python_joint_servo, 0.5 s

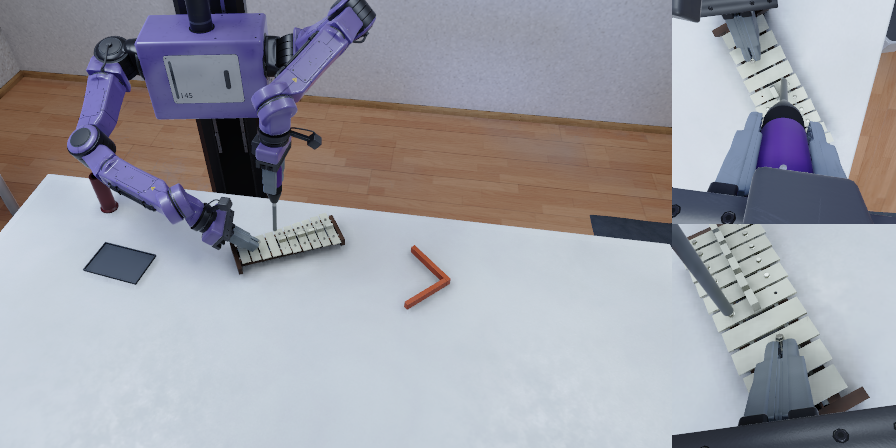R joints 70 9 105 66 83 64 -63, 565 144 48, 0 75 -66, 100 0 1, 2. L joints 144 35 39 93 -16 -90 -48, 522 208 209, 0 -10 -100, -96 29 -3, 37. Torso joints 619. Base. Camera 1466 340 1040, -70 1 -72, 2 100 -1
right.servo_j([1.227, 0.164, 1.832, 1.160, 1.441, 1.119, -1.107])
right.gripper.move(0.002)
left.servo_j([2.512, 0.607, 0.685, 1.620, -0.287, -1.576, -0.830])
left.gripper.move(0.037)
torso.move(0.619)
base.move(0.000, 0.000, 0.000)

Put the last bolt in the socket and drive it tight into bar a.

right.servo_j([1.255, 0.235, 1.840, 1.237, 1.447, 1.157, -1.088])
right.gripper.move(0.000)
left.servo_j([2.337, 0.796, 0.829, 1.411, -0.071, -1.603, -1.210])
left.gripper.move(0.027)
